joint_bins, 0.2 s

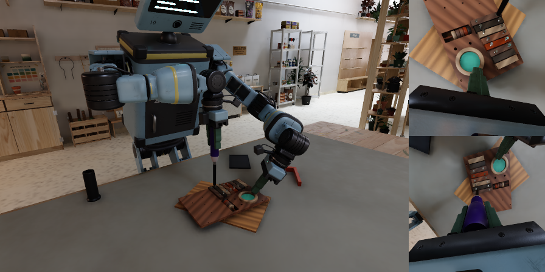R joints 106 19 -89 104 -94 89 0, 425 -21 203, 0 3 -100, 100 -8 0, 34. L joints 79 13 -62 50 86 -89 -101, 533 72 44, -34 -41 -84, -76 64 -1, 0. Torso joints 456. Base. Camera 1022 -445 472, -80 51 -31, 55 83 -3

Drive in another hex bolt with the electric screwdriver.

128 125 128 128 127 128 130 47 128 128 128 128 128 128 128 0 128 128 128 128
